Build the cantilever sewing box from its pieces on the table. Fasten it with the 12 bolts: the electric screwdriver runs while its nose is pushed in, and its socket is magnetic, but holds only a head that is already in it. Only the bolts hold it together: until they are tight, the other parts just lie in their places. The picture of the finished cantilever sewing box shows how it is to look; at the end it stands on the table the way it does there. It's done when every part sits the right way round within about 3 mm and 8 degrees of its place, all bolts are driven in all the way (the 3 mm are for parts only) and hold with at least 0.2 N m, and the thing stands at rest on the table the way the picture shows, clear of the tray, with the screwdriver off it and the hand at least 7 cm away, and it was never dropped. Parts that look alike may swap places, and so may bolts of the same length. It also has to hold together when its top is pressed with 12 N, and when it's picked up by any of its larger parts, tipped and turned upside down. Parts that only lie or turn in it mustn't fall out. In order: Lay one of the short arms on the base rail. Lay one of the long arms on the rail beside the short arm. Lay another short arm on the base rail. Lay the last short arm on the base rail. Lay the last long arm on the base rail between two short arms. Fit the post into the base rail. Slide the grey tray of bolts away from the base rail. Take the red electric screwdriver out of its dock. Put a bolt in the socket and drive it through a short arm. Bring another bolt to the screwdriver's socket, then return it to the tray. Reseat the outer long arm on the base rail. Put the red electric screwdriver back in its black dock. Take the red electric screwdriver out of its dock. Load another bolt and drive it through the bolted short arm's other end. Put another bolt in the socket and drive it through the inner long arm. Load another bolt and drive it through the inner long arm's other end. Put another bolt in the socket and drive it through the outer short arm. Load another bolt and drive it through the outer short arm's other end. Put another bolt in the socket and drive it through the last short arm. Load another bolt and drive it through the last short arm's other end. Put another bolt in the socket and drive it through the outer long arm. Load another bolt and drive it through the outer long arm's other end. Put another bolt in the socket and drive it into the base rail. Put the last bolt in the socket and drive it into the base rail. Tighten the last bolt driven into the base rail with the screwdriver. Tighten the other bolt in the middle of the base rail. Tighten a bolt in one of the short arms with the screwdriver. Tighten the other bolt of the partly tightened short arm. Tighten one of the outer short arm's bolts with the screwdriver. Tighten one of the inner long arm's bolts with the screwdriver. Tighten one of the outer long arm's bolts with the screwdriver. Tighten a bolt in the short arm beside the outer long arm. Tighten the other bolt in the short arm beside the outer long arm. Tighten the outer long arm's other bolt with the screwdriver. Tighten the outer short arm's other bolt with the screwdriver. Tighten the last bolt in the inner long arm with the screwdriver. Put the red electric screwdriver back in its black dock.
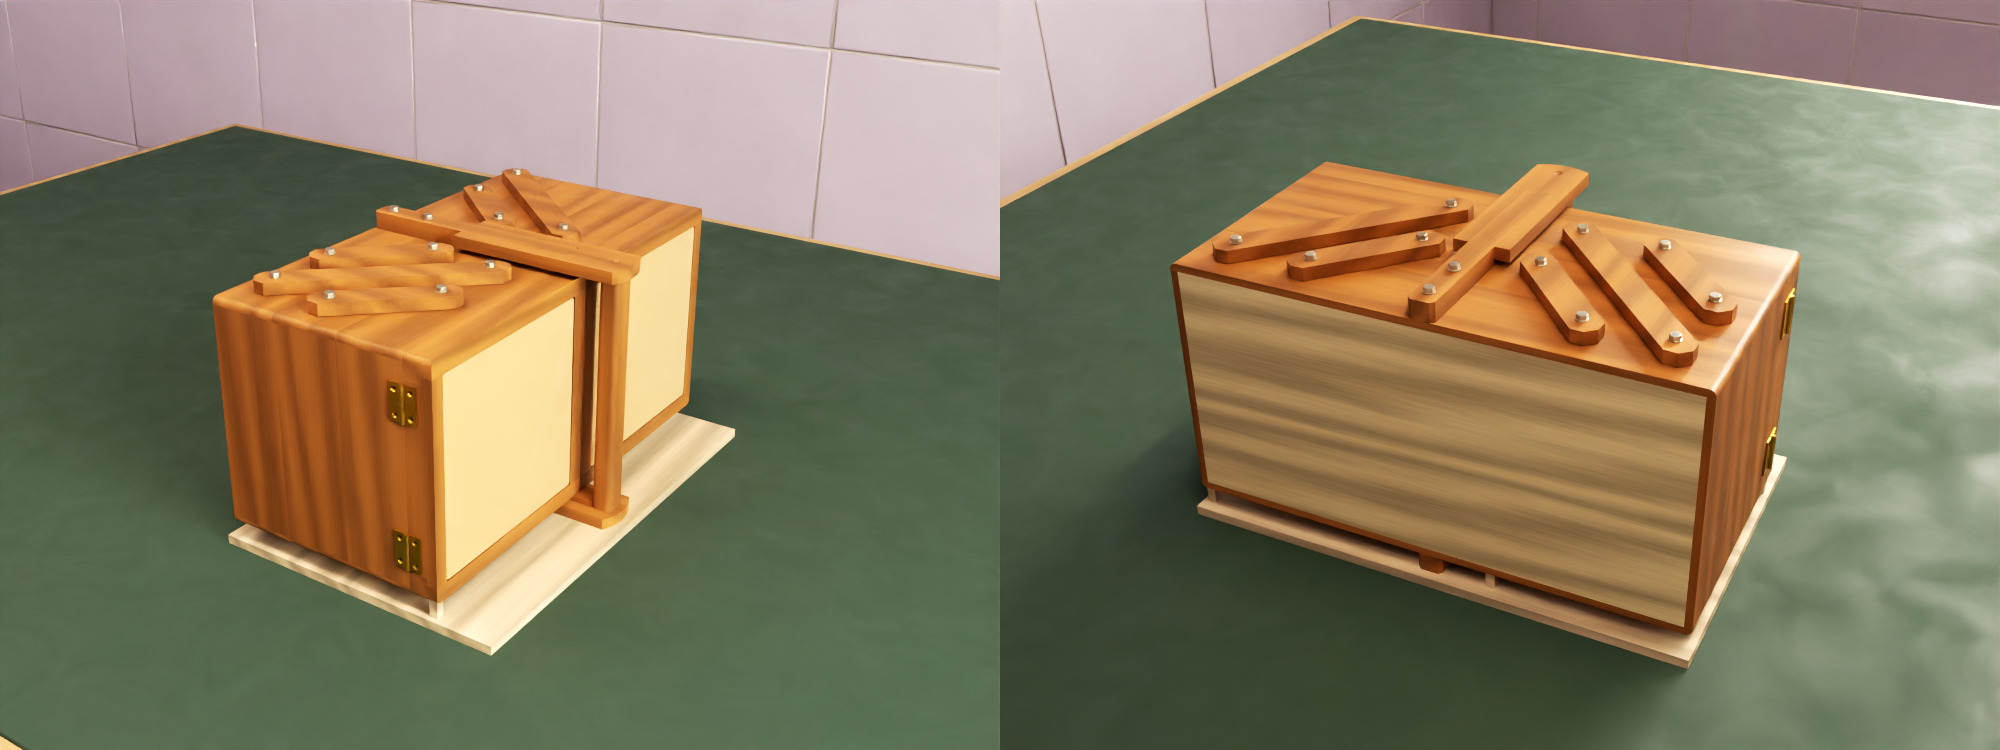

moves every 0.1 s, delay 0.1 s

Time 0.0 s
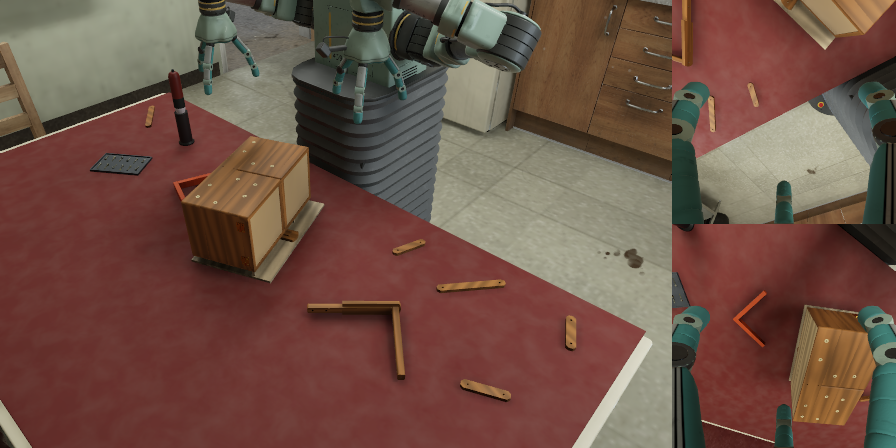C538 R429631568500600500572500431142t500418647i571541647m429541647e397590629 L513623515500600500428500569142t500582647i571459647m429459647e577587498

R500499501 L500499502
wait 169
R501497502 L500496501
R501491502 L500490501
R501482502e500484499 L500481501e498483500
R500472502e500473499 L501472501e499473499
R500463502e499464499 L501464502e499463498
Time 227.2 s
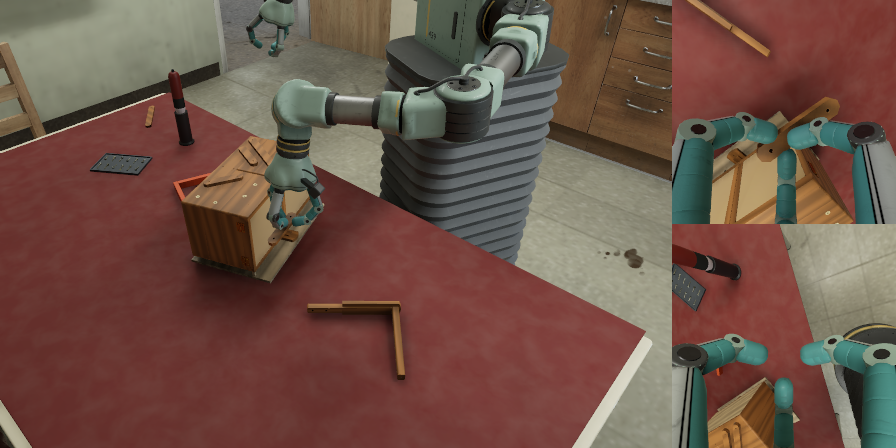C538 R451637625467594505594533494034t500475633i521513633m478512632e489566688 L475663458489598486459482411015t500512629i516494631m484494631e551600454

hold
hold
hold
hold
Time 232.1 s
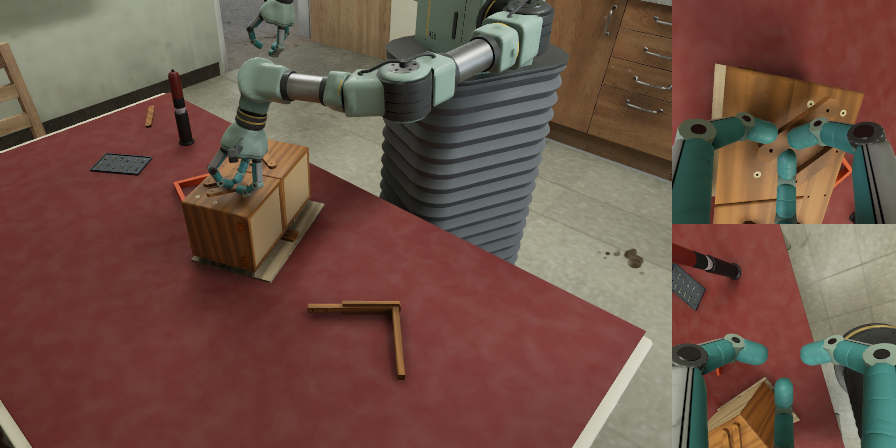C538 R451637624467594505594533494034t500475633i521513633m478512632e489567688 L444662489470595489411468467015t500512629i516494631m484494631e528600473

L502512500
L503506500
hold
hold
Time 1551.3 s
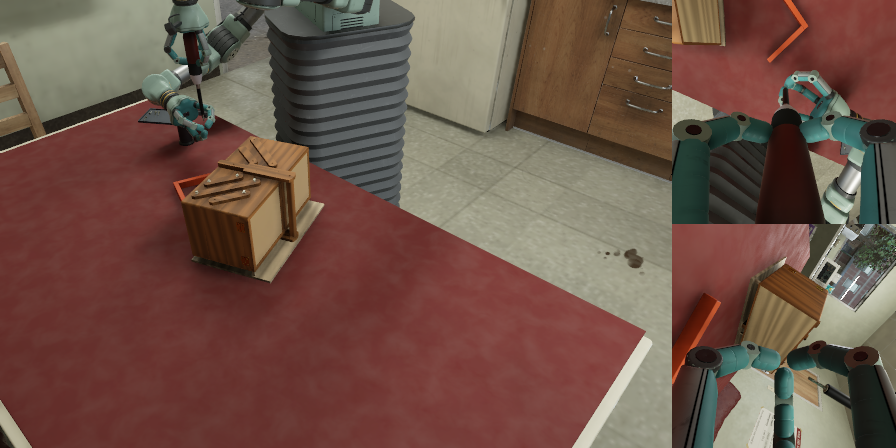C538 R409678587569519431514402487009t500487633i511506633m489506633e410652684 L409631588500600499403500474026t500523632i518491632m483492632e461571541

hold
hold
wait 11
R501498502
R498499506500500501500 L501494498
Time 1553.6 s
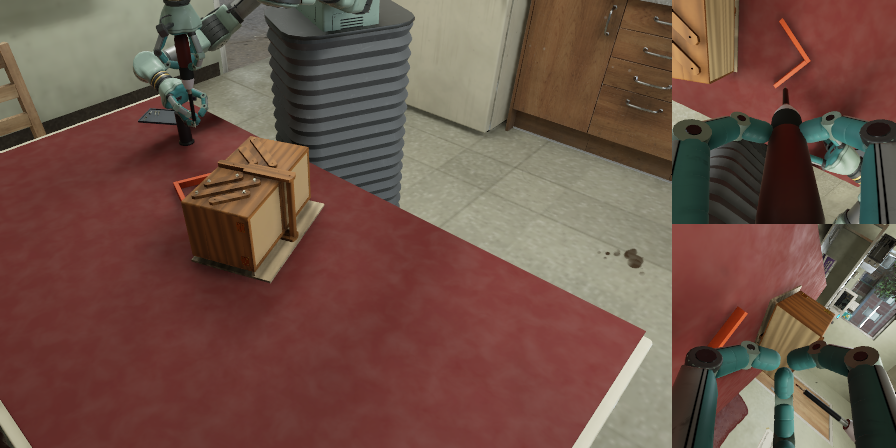C538 R401675602569542441534409474009t500487633i511506633m489506633e401647695 L409626565498600498405498469026t500523632i518491632m483492632e472569535

R481493546516493520500 L512486429498494501500
R480499547516494520500 L514487430499494501500
R479503548516495520500t500499500i501500500m499501500 L517487431499495500500
R478506549515495520500 L518487432499495500500
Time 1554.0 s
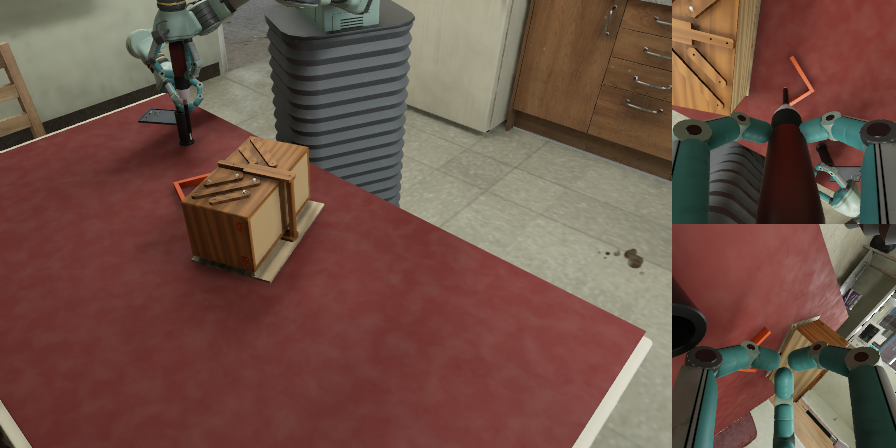C538 R395674616561564454553424463009t500487633i511507633m489506633e393638704 L412622544498600497407497463026t500523632i518491632m483492632e481568531

R478507550515496520500 L520488434499495499500
R478510552515496520500e490479526 L522488434499494499500
R477512553515497521500 L525487434500494499500
R476514554515498521500 L527487434500494500500
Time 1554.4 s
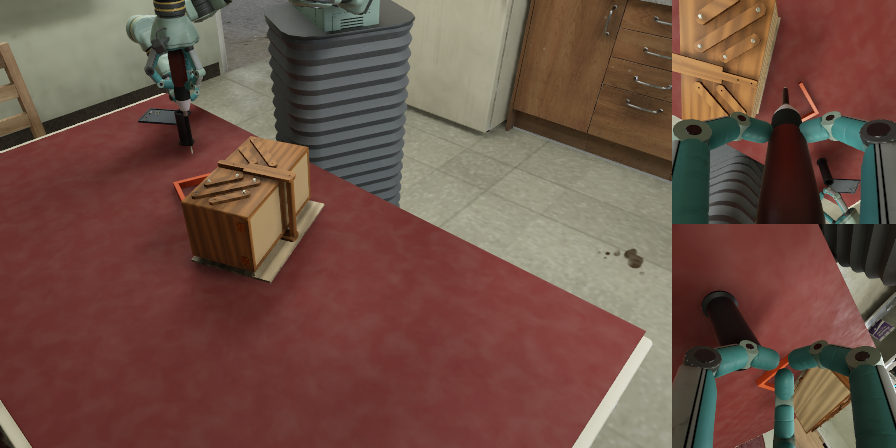C538 R387678633546584470570445454011t500486633i512507633m488507633e389629716 L418619520499600496410497457026t500523632i518491632m483492632e489567529

R475515554515498521500 L529489436500495500500m517511487
R475515555515499521500 L531491438500495500500
R475516557514499522500 L533494440501495499500
R475516558513500522500 L532503445501495499500
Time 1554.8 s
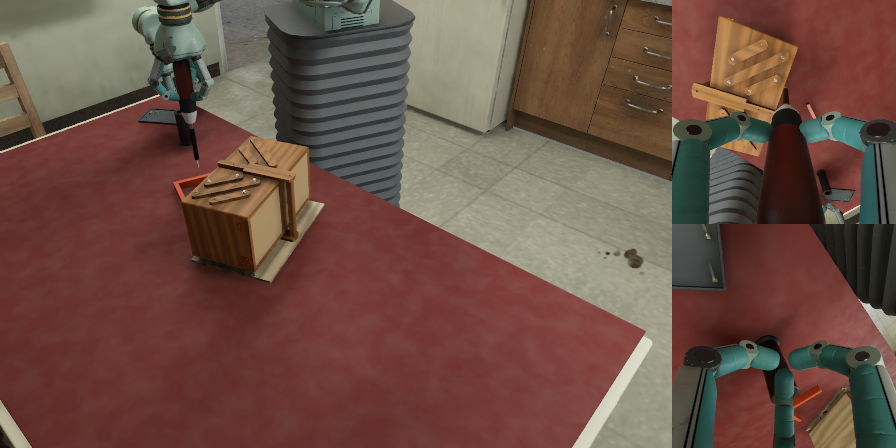C538 R381683647529594483579466449011t500486633i512507633m488507633e388625723 L425617503499600497412498453026t500523632i518491632m483492632e492567528

R475517558513500522500 L530512452501495499500
R477516552511500520500 L522518466
R481514544509500517500 L514518480
R487510530506500512500 L507513491
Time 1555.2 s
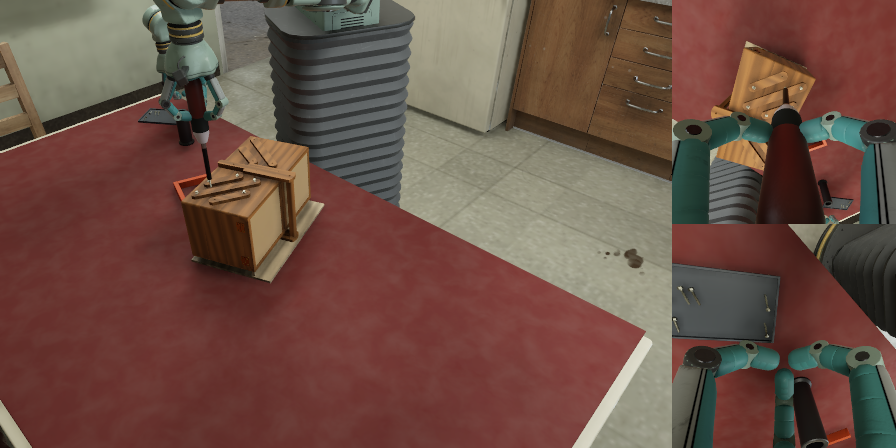C538 R373688664508600496584491446011t500486633i512507633m488507633e388622733 L433621489500600499414500449026t500523632i518491632m483492632e493569527

hold
hold
hold
R501499502
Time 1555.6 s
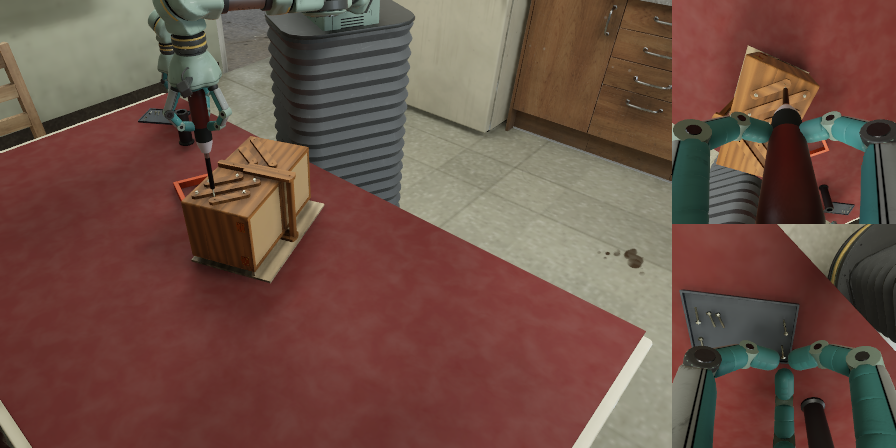C538 R370690670500600500584500446011t500486633i512507633m488507633e389621737 L434624487500600499414500449026t500523632i518491632m483492632e493571527

hold
hold
hold
hold
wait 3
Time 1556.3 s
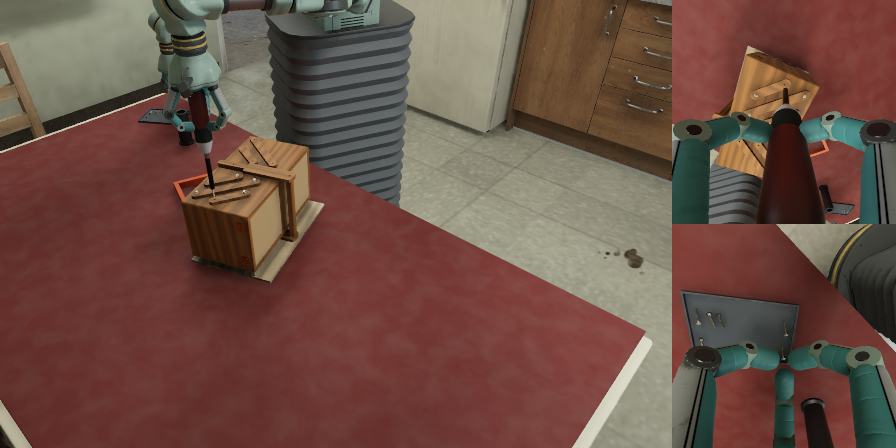C538 R370690670500600500584500446011t500486633i512507633m488507633e389621737 L434624487500600499414500449026t500523632i518491632m483492632e493571527

hold
hold
hold
hold
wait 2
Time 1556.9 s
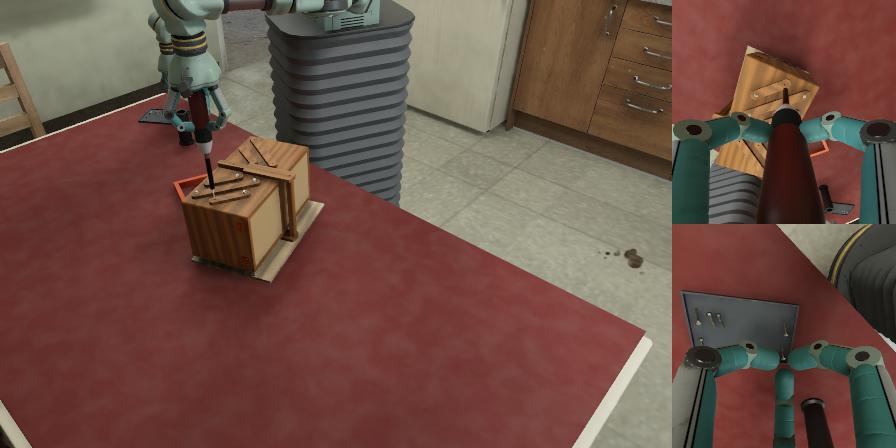C538 R370690670500600500584500446011t500486633i512507633m488507633e389621737 L434624487500600499414500449026t500523632i518491632m483492632e493571527

hold
hold
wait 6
L501497501
L502497499
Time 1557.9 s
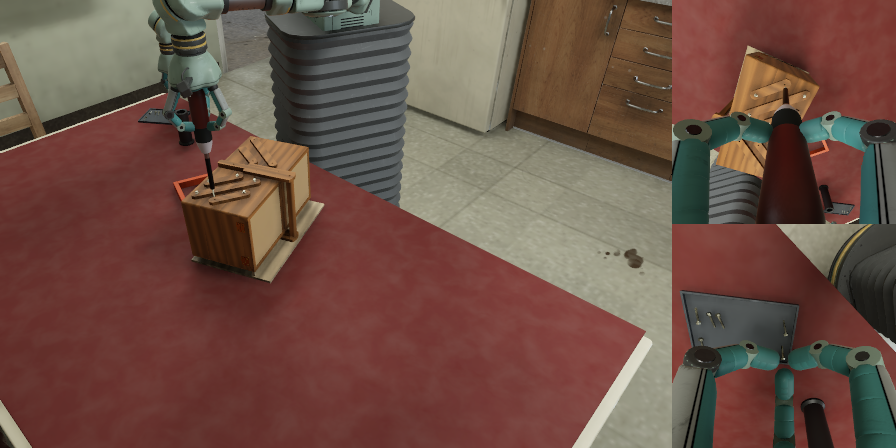C538 R370690670500600500584500446011t500486633i512507633m488507633e389621737 L434624487500600499414500449026t500523632i518491632m483492632e493571527

L502498499
L502499499
L502500500
L501500501
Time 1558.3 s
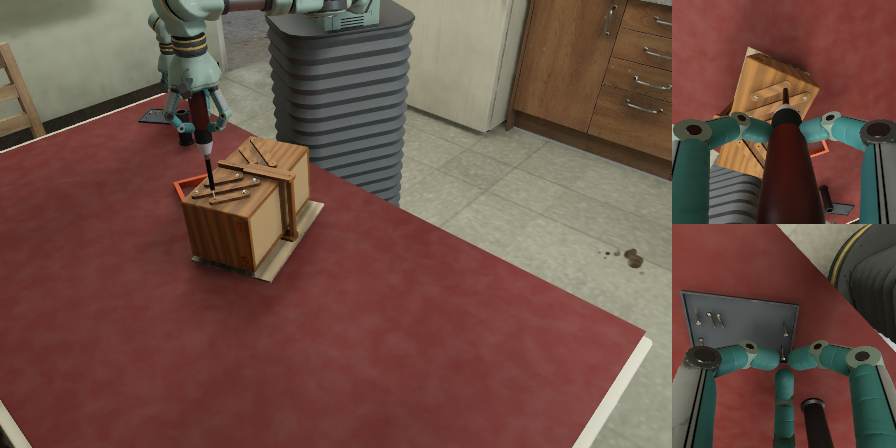C538 R370690670500600500584500446011t500486633i512507633m488507633e389621737 L434624486500600499414500449026t500523632i518491632m483492632e493571527

L501500501
L501500501
hold
L501499502
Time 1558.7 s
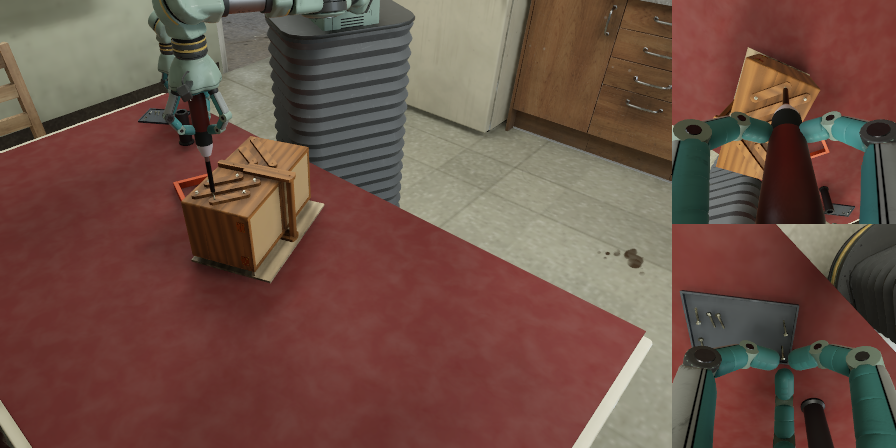C538 R370690670500600500584500446011t500486633i512507633m488507633e389621737 L434625485500600499414500449026t500523632i518491632m483492632e492572527

L501499503
L501500503
Li482510487
L501501502
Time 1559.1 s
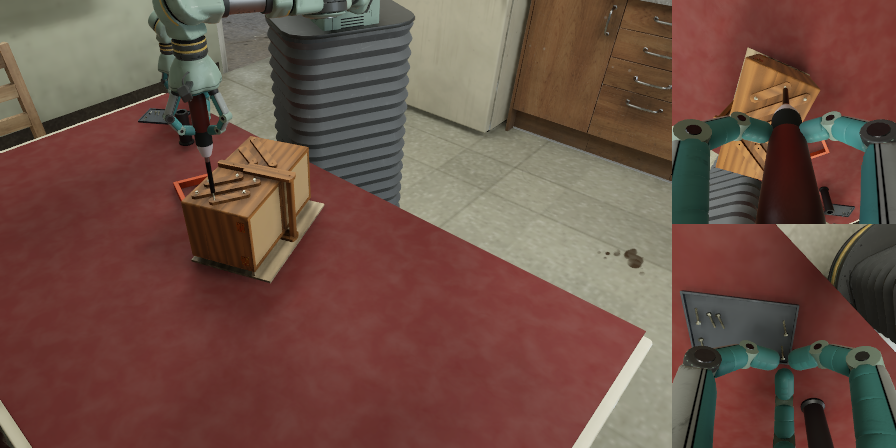C538 R370690670500600500584500446011t500486633i512507633m488507633e389621737 L434625486500600498414499449026t500523632i518491632m483492632e493572527

L501497501
Lt500484489
hold
hold
hold
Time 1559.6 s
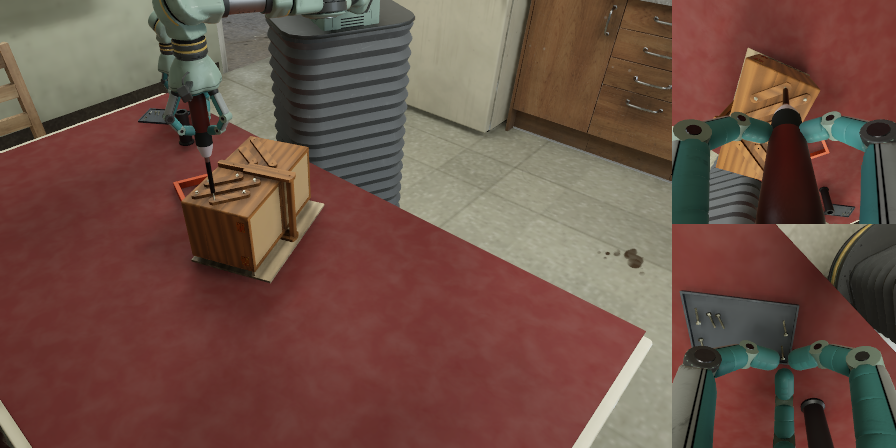C538 R370691670500600500584500446011t500486633i512507633m488507633e389621737 L434625485500600499414500449026t500523632i518491632m483492632e492572527

hold
hold
hold
hold
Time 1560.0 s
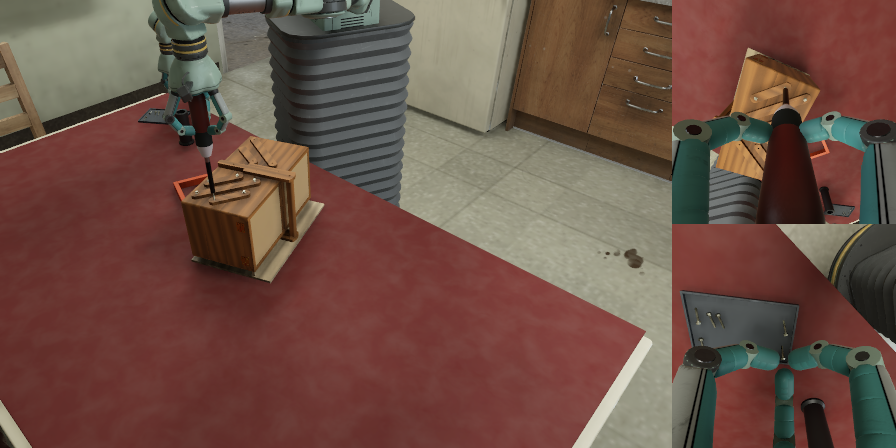C538 R370690670500600500584500446011t500486633i512507633m488507633e389621737 L434625485500600499414500449026t500523632i518491632m483492632e492572527

hold
L502497502
L502496502
hold
hold
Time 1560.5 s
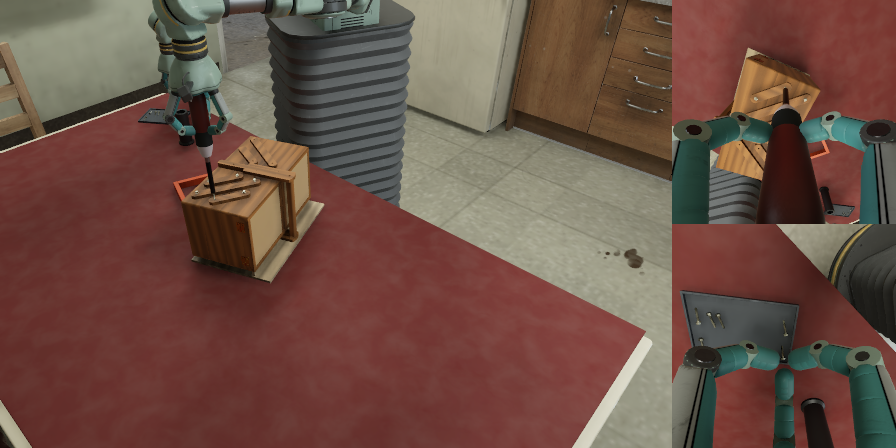C538 R370690670500600500584500446011t500486633i512507633m488507633e389621737 L434625485500600499414500449026t500523632i518491632m483492632e493572527

L501497503
L501498503
L501499502
L501499502
L501500502
L501500502
L501501502
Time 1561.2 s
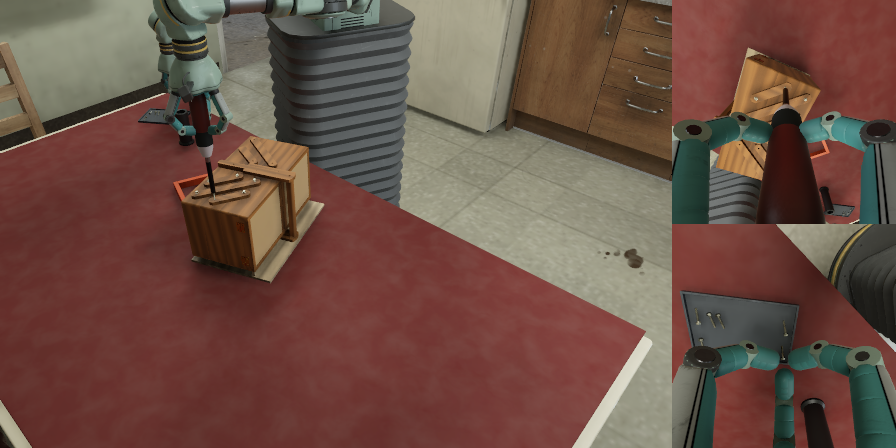C538 R370690670500600500584500446011t500486633i512507633m488507633e389621737 L434625485500600499414499449026t500523632i518491632m483492632e493572527

L501497502
hold
hold
hold
hold
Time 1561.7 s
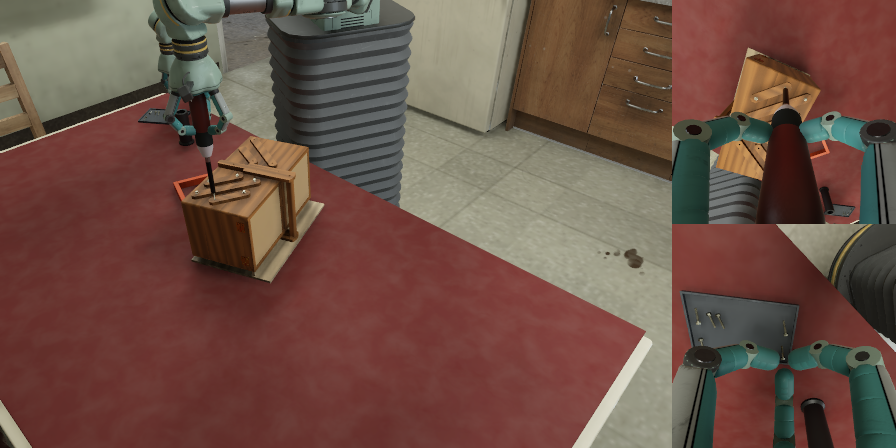C538 R370691670500600500584500446011t500486633i512507633m488507633e389621737 L434625485500600499414500449026t500523632i518491632m483492632e493572527

hold
hold
hold
hold
hold
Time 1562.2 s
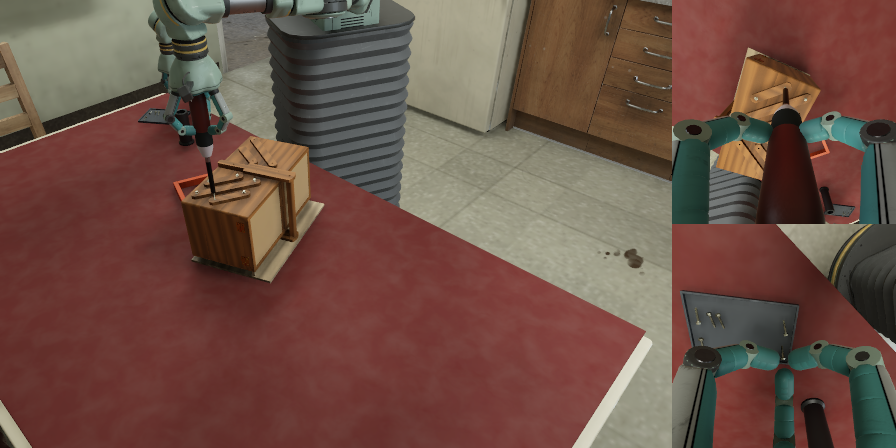C538 R370690670500600500584500446011t500486633i512507633m488507633e389621737 L434625485500600499414500449026t500523632i518491632m483492632e493572527

L501496502
L501495502
hold
hold
hold
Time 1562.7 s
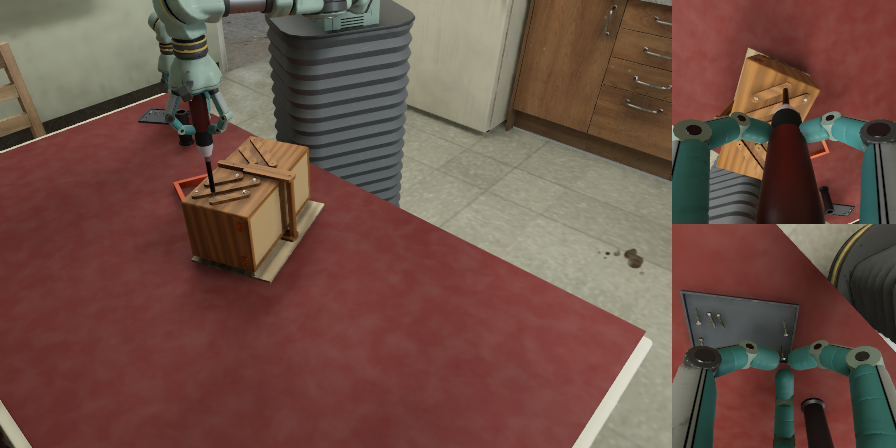C538 R370690670500600500584500446011t500486633i512507633m488507633e389621737 L434625485500600499414500449026t500523632i518491632m483492632e493572527

L501498502
L501499502
L501500502
L501501503
hold
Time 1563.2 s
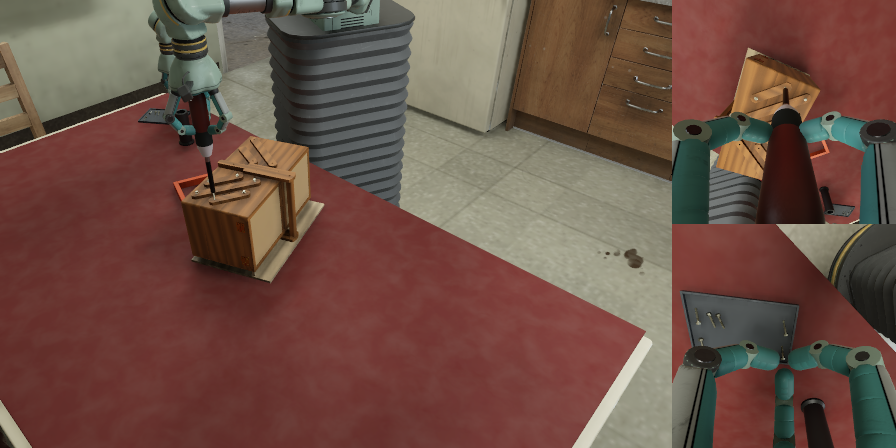C538 R370690670500600500584500446011t500486633i512507633m488507633e389621737 L434625485500600499414500449026t500523632i518491632m483492632e493572527

L502501502
L501497502
hold
hold
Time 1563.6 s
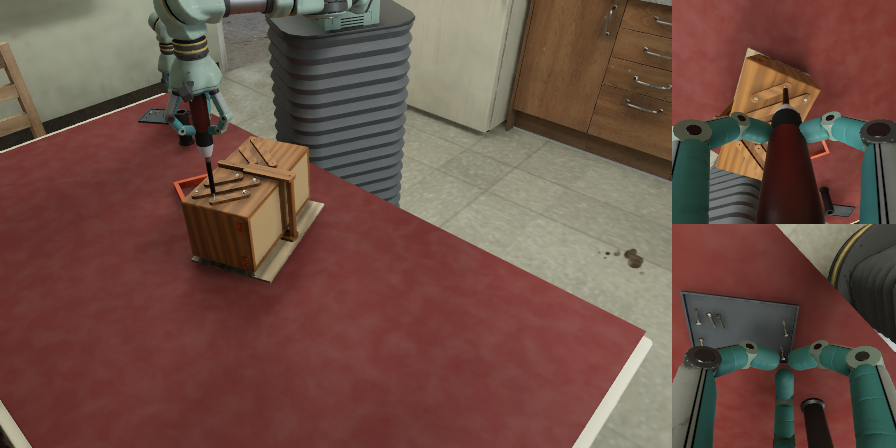C538 R370690670500600500584500446011t500486633i512507633m488507633e389621737 L434625486500600498414499449026t500523632i518491632m483492632e493572527

hold
hold
hold
hold
Li482511486
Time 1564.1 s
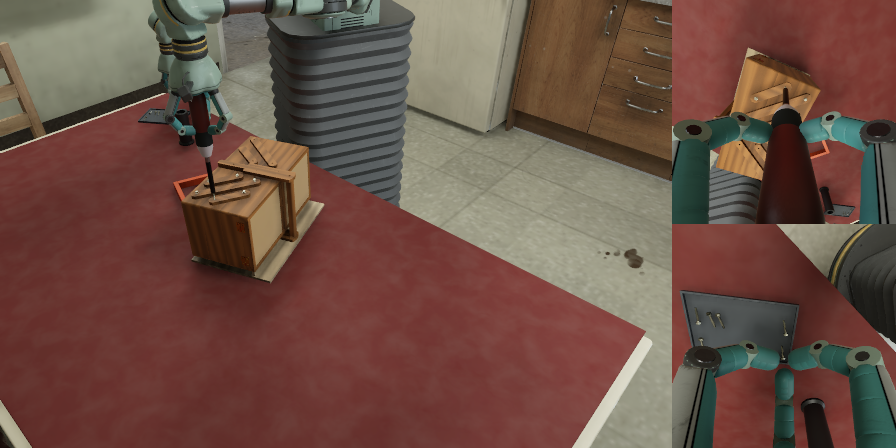C538 R370690670500600500584500446011t500486633i512507633m488507633e389621737 L434625486500600499414500449026t500523632i518491632m483492632e493572527

hold
hold
L502496502
L502494502
hold
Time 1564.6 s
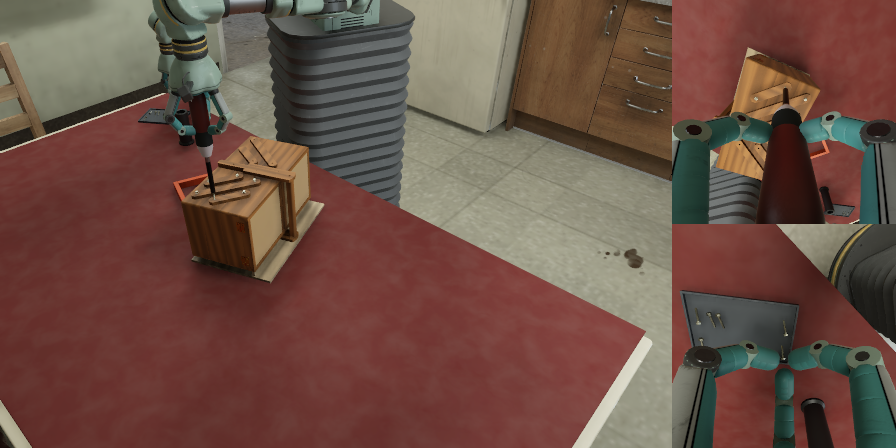C538 R370690670500600500584500446011t500486633i512507633m488507633e389621737 L434625486500600499414500449026t500523632i518491632m483492632e493572527

L501496503
L501498503
L501499503
L501500502
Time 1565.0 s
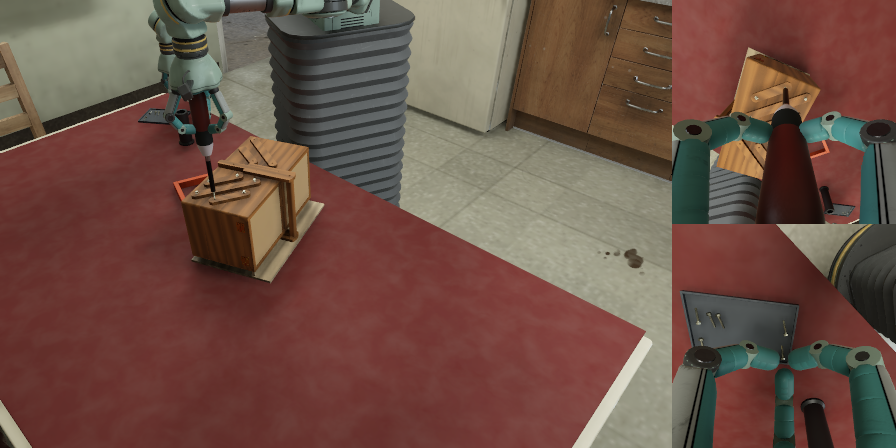C538 R370690670500600500584500446011t500486633i512507633m488507633e389621737 L434625486500600499414499449026t500523632i518491632m483492632e493572527

L501500502
L501500502
L501500502
L501501502
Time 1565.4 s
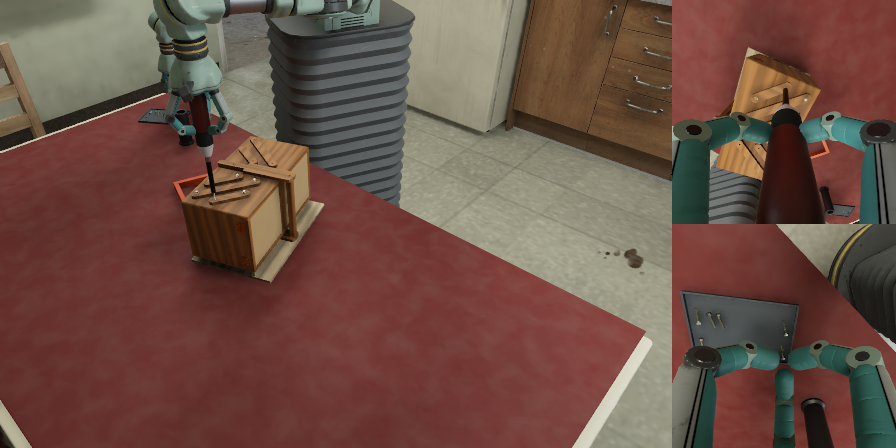C538 R370690670500600500584500446011t500486633i512507633m488507633e389621737 L434625486500600499414499449026t500523632i518491632m483492632e493572527

L501497502
hold
hold
hold
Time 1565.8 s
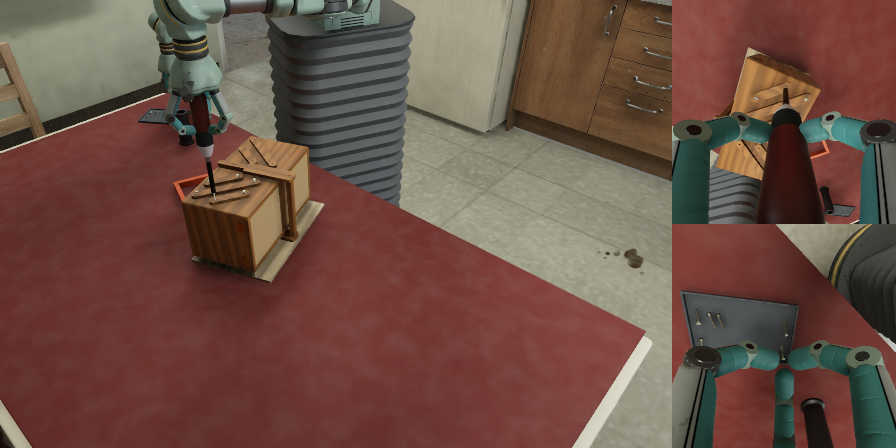C538 R370691670500600500584500446011t500486633i512507633m488507633e389621737 L434625486500600499414499449026t500523632i518491632m483492632e493572527

hold
hold
hold
hold
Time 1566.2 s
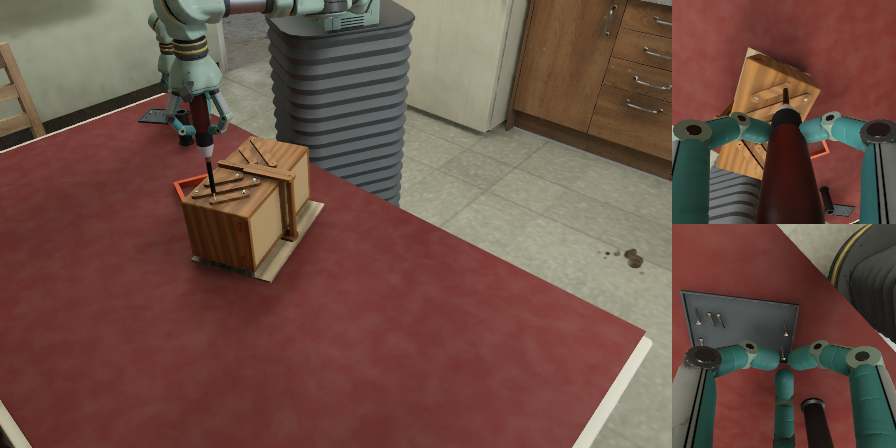C538 R370690670500600500584500446011t500486633i512507633m488507633e389621737 L434625486500600499414500449026t500523632i518491632m483492632e493572527

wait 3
L501495503
L502494503
L502495503
L502497503
L501499503
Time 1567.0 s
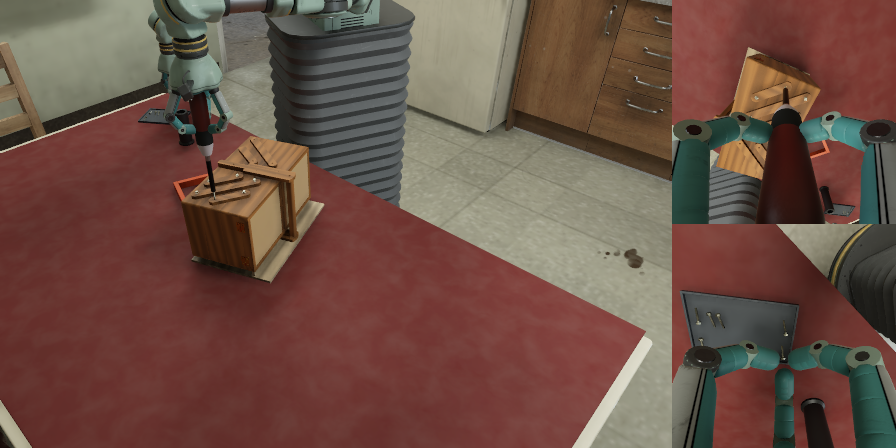C538 R370690670500600500584500446011t500486633i512507633m488507633e389621737 L434625486500600499414499449026t500523632i518491632m483492632e493572527

L501500503
hold
L501500502
L501500502
